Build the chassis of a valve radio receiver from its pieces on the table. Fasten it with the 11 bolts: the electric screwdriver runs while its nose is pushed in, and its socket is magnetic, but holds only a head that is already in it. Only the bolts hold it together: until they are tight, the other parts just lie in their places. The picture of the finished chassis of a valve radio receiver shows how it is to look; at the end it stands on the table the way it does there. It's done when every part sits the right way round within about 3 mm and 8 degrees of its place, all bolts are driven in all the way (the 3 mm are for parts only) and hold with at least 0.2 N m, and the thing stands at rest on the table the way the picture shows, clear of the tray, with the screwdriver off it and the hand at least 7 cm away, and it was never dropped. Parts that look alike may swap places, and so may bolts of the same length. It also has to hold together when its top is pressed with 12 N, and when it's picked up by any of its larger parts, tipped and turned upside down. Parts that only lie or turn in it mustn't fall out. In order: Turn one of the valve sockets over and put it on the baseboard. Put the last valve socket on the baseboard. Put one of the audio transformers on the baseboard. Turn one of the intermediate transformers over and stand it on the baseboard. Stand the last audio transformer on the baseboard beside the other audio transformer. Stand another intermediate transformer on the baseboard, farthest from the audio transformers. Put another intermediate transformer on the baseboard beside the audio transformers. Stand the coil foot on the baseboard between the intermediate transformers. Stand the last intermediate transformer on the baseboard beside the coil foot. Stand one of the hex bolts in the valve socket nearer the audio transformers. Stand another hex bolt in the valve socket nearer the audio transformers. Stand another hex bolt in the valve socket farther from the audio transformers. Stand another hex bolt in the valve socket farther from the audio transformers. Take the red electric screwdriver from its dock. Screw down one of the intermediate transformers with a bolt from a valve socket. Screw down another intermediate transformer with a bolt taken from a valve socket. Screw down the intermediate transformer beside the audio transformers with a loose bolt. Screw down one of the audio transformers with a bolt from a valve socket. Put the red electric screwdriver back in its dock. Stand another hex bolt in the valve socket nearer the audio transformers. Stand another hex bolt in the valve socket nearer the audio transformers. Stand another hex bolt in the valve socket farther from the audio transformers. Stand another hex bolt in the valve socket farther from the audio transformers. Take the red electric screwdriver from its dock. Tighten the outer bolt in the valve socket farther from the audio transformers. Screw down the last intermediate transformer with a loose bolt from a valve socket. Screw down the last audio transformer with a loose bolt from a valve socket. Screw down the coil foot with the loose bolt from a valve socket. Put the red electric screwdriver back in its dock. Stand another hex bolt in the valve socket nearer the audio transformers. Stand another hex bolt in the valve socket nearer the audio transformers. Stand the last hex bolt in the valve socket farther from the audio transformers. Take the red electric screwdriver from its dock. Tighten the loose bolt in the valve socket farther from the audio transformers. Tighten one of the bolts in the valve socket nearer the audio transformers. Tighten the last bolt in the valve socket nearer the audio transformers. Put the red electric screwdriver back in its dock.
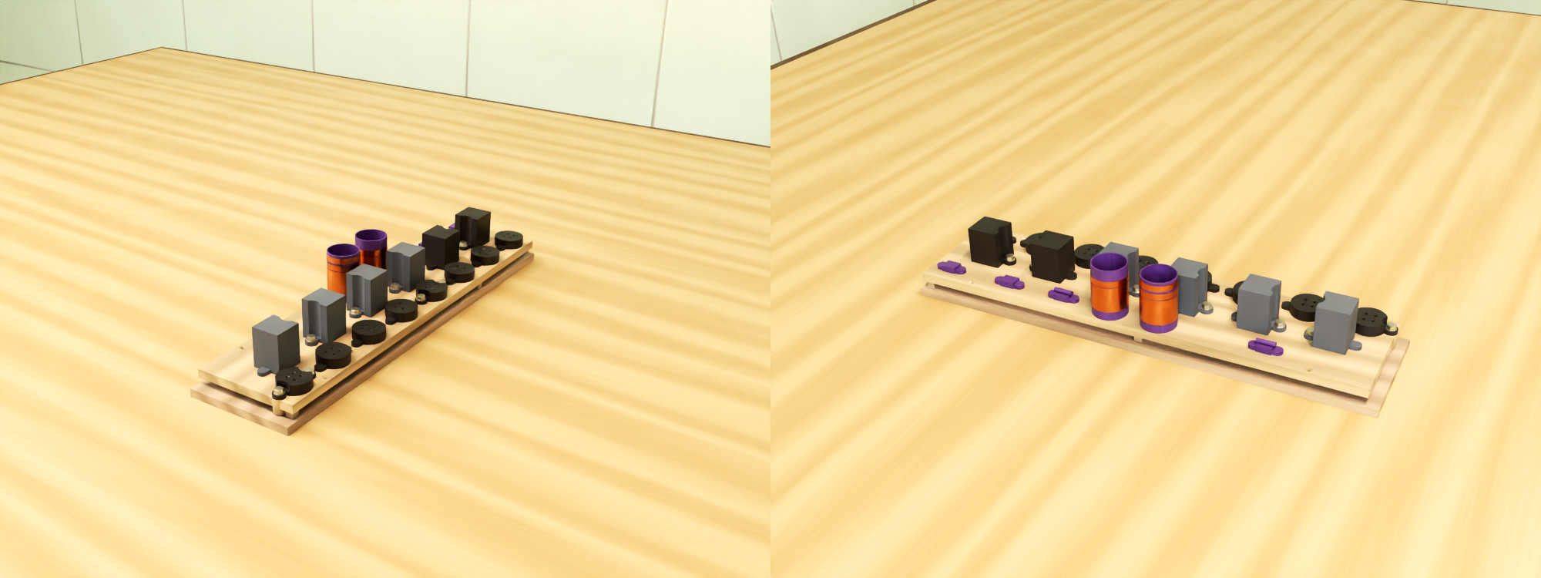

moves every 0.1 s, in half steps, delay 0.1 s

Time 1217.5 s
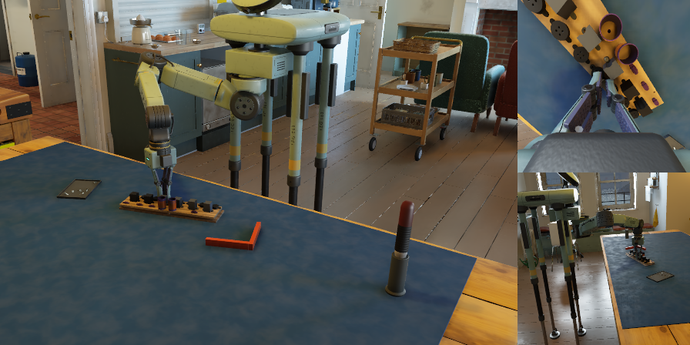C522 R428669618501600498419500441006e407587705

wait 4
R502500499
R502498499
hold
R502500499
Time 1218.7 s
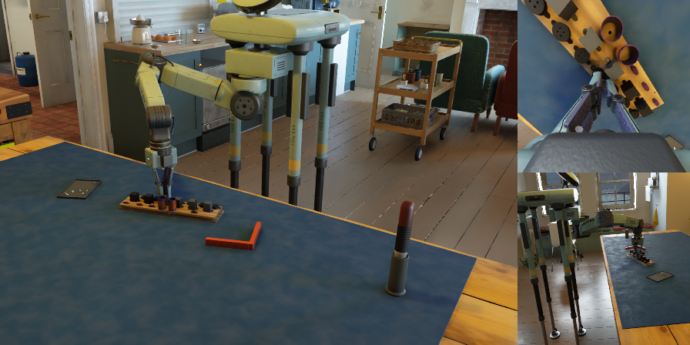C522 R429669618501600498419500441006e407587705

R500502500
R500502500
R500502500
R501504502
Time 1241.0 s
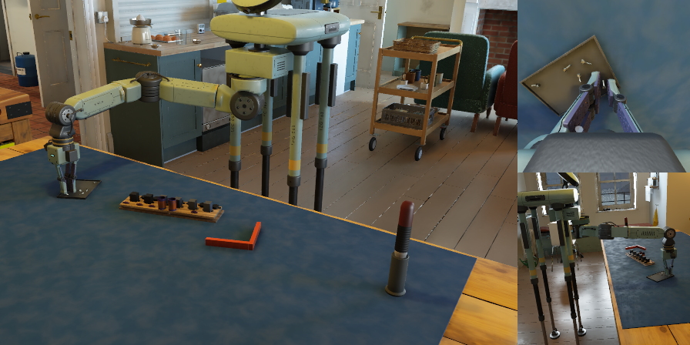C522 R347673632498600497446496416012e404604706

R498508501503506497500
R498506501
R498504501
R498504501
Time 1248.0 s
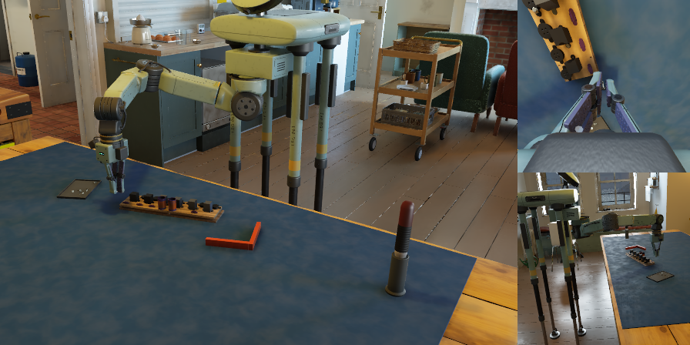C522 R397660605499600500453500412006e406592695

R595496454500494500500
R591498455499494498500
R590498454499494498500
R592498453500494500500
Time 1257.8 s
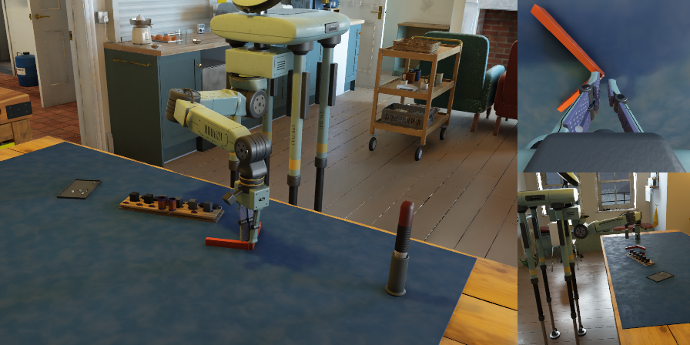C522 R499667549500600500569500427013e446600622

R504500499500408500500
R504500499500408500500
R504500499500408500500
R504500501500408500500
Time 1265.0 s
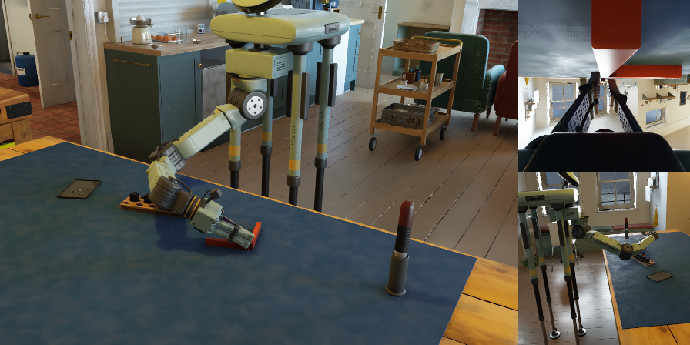C522 R496670552589544486516500599013e428654650

hold
hold
R500500500500500500494
hold
hold
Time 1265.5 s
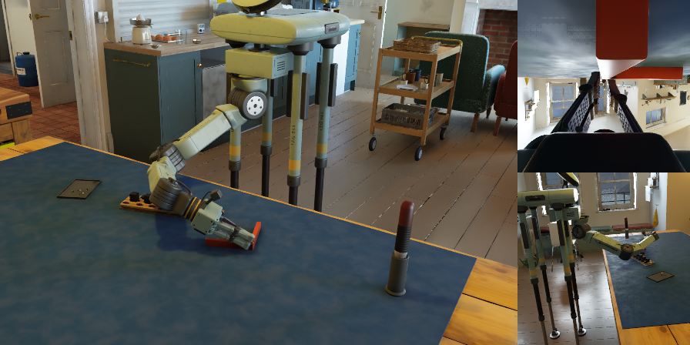C522 R496671552589544486516500599011e428654650

hold
hold
R500500500500500500497
hold
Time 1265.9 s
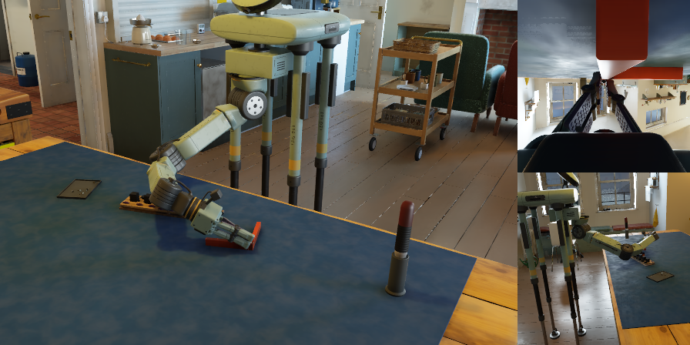C522 R496671552589544486516500599006e428654649

hold
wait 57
R500496500
R500480500
R498458501
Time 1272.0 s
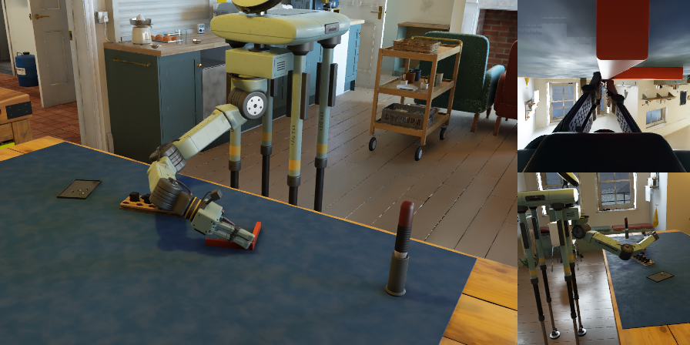C522 R496671552589544486516500599006e428654649

R494434506497500503500
R481424518491496511500
R457446544480488525500
R441480566474480537500
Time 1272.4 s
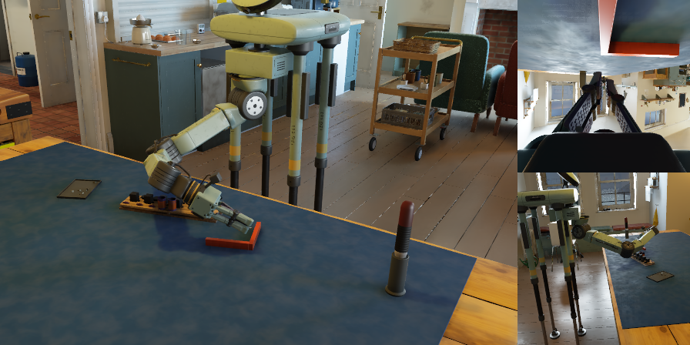C522 R494658554587547485515504599006e424647650

R431498575471474542500
R430504578472470544500
R430504578474468544500
R430504578476466545500
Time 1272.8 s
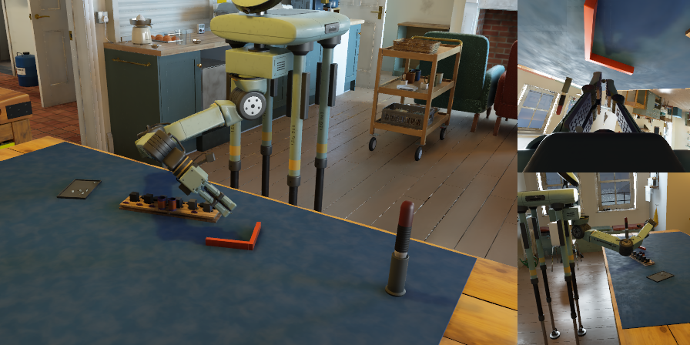C522 R480656569572568487493526596006e414640661

R428504580479462546500
R430506578482460543500
R430508578484458543500
R428508579486458544500
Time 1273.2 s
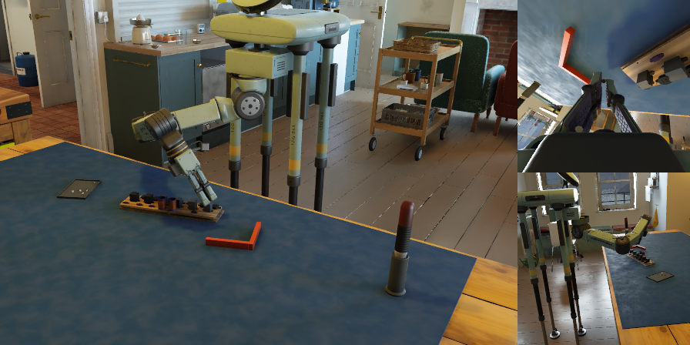C522 R465657586549586489459534585006e408632674

R428504579491458545500
R428502579494456544500
R431500575498456540500e486434565
R438502571501460537500
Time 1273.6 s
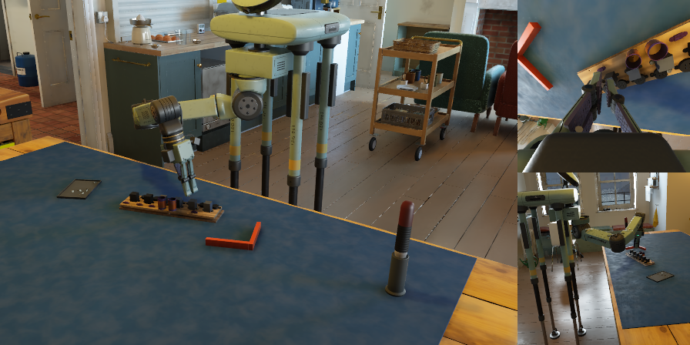C522 R449657603522597492426522563006e404625688

R449506559503468530500e497456553
R462518539503476522500e500460542
R477536522502486512500e500470527
R490542507501494504500
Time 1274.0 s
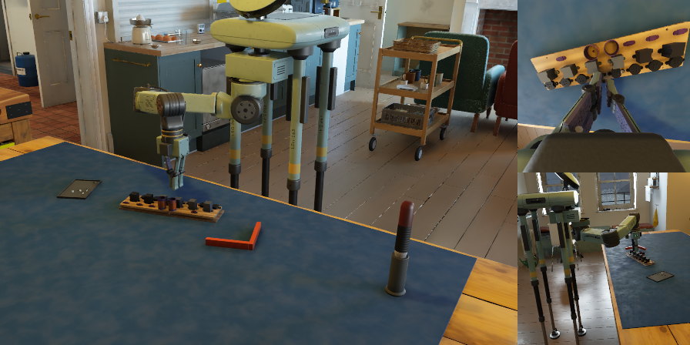C522 R438660615500600495410502543006e403614700

R497542503
R500530500
R502512499
hold
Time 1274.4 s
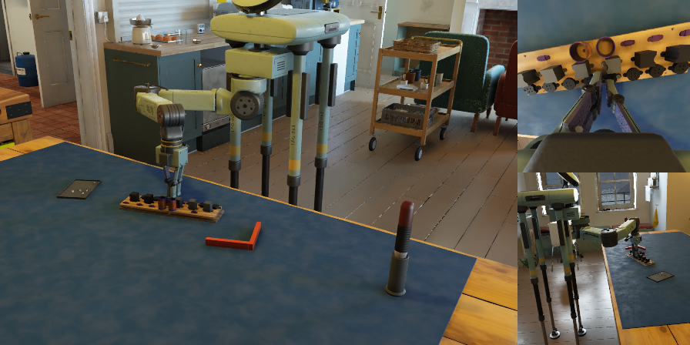C522 R437668617499600496409501541006e403615702

R500500500
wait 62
R500502500
R500506500
hold
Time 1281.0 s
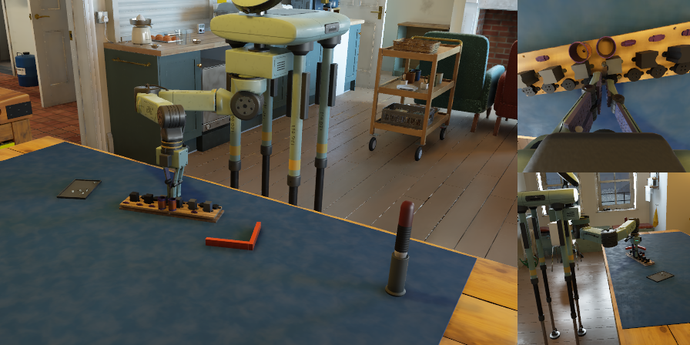C522 R437668617499600496409501541006e403615702

R500504500
hold
R500502500
R500502500
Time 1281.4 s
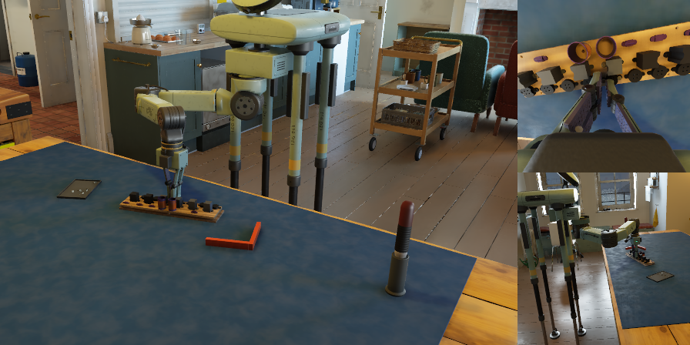C522 R437669617499600496409501541006e403615702

R500504500
hold
R500502500
hold
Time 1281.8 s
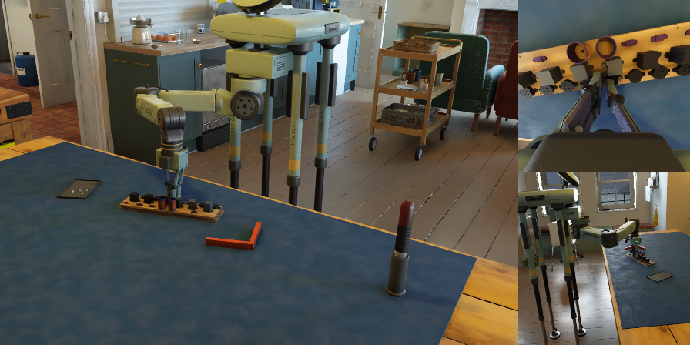C522 R437670617499600496409501541006e403616702

hold
hold
hold
hold
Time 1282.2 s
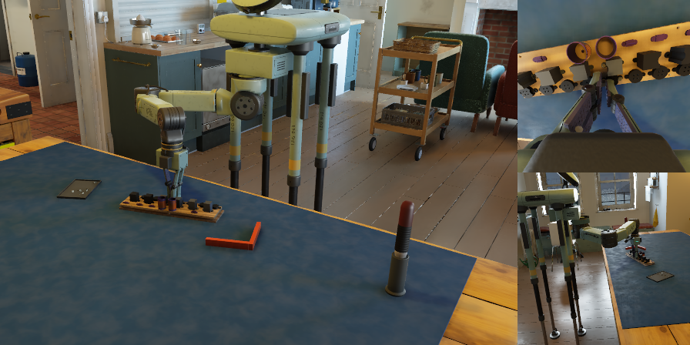C522 R437670617499600496409501541006e403616702

hold
R500502500500500500503
hold
hold
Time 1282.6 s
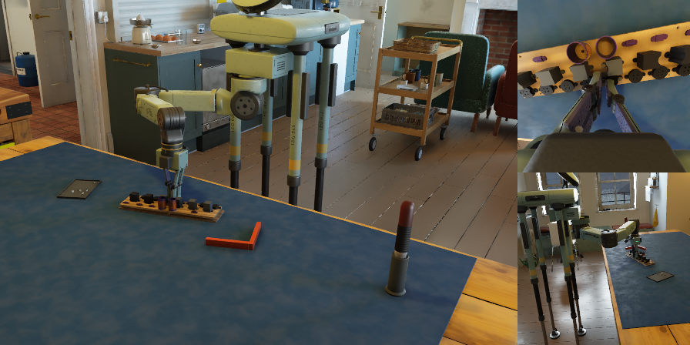C522 R437670617499600496409501541007e403616702

hold
R498498501
R499490502
R500484500
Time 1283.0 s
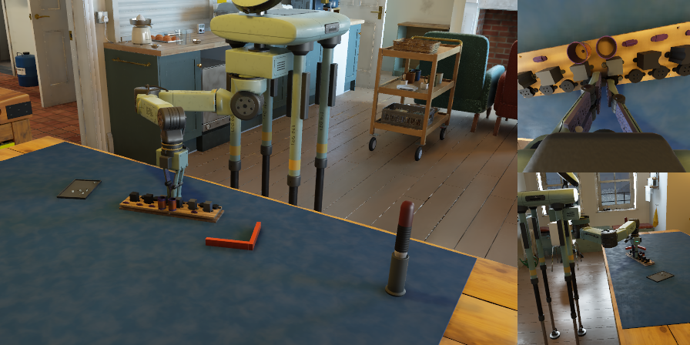C522 R437669617499600496409501541008e403616702

R500484500
R499488498
hold
R502498499
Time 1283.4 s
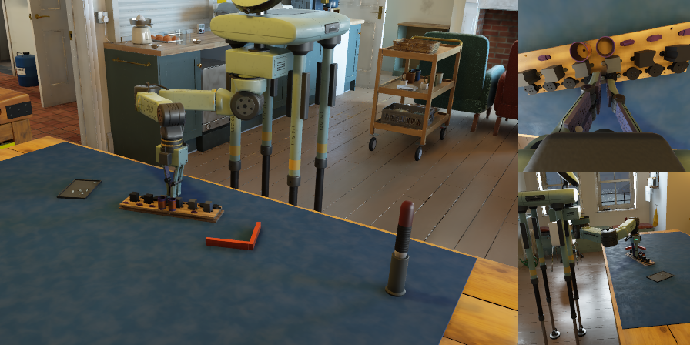C522 R437666617499600496409501541008e403614702

hold
hold
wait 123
R500498500
R498486501
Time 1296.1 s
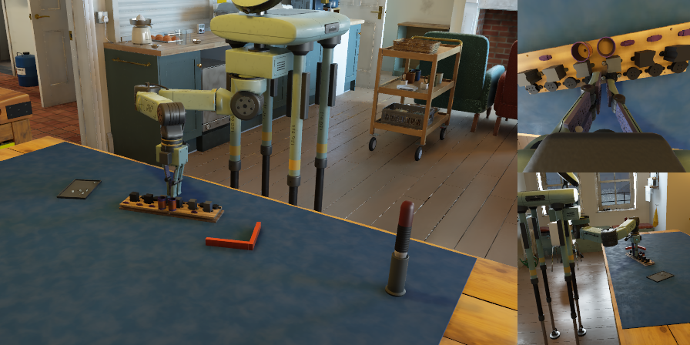C522 R437666617499600496409501541008e403614702

R496470501500502500503
R489456505500514500500
R479448506500528500500
R461464510501548498500
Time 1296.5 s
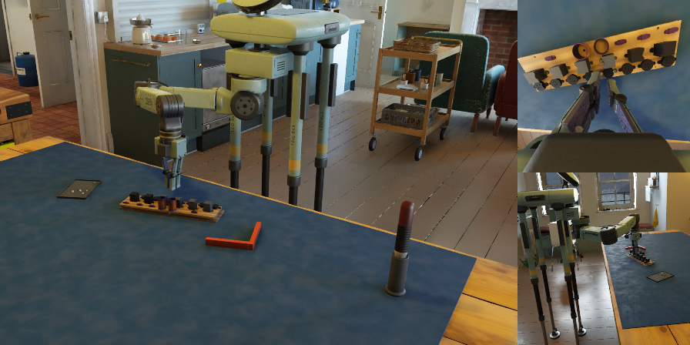C522 R435659617498600496412501547011e403611703

R447488510501566496500
R443502511501574496500
R443504511501574498500
R440502510501574498500
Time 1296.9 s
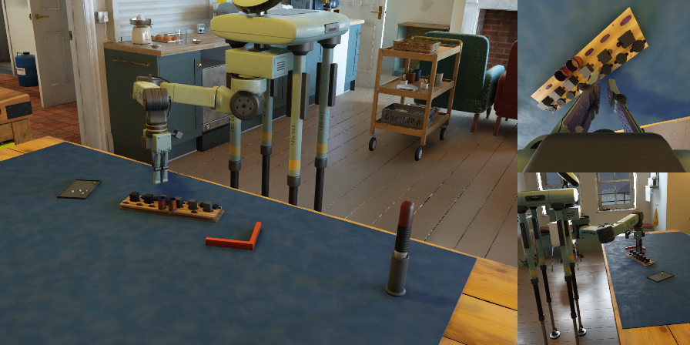C522 R424656620500600497445502583011e403607708

R440500508499572498500
R440500508500574500500
R444500509500574500500
R443500511501574498500
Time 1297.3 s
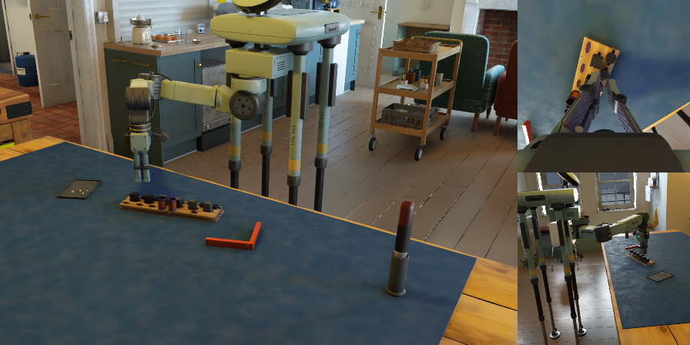C522 R411656621499600497497503600011e404606712

R441502514501574498500
R441502514500574500500e502500512
R443502513500572500500
R443502511499574498500
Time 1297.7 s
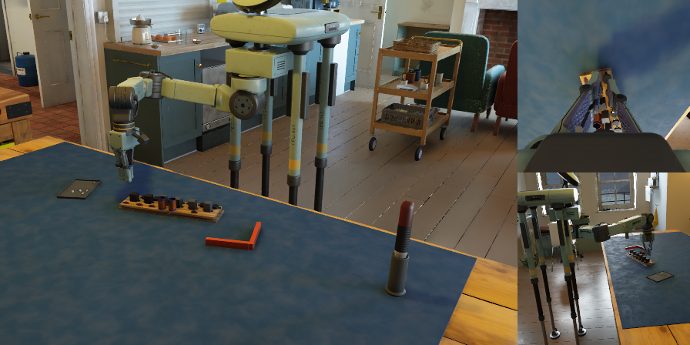C522 R399656624500600498550502586011e405605715

R440504510500574500500
R441502512502574499500
R441500514502574499500
R445500513500572500500
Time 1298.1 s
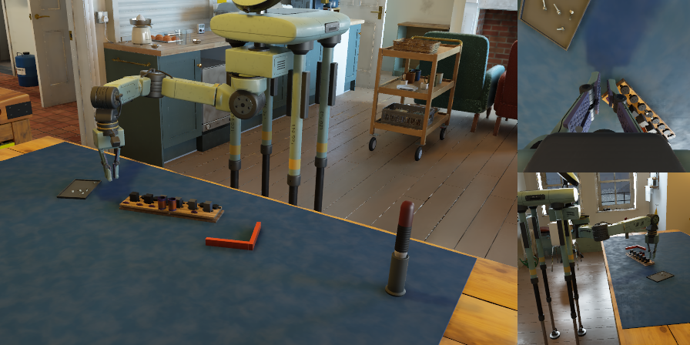C522 R386657627500600499589500546011e405604716

R447500510500574500500
R447500510500574500500
R442502509502574499500
R443502513502574499500
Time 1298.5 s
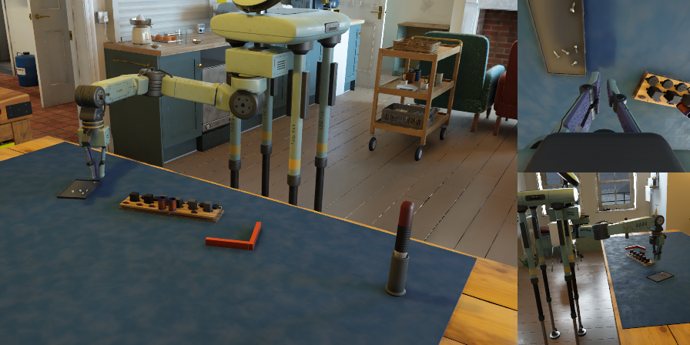C522 R374657629501600499600499492011e405602715

R444502515501574502500
R446504514501568502500
R453512510501556502500
R468526506501540502500
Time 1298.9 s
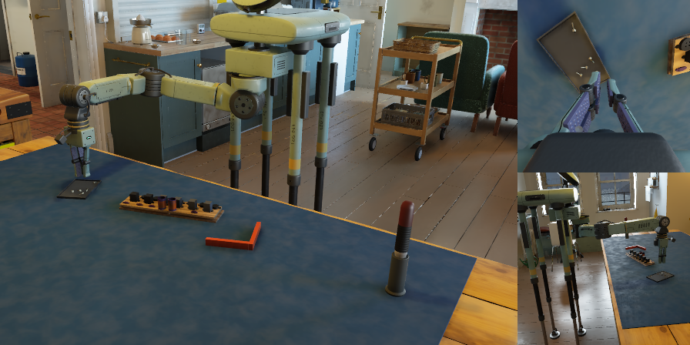C522 R360658632500600500579499439011e404602711

R482540503500522500500
R492548500500510500500
R496548501
R500540500
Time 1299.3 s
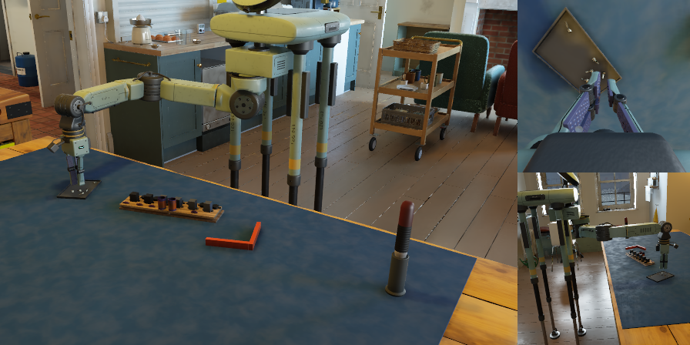C522 R358667633501600500572499430011e404605711

R500532500
R498518501
hold
R500500500
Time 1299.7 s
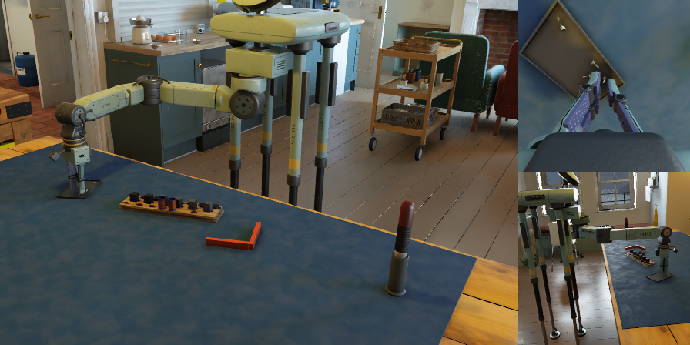C522 R358672633500600500572500431011e404608711

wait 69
R500502500
R500506500500496500500
R500510500500494500500
R499512498500494500500
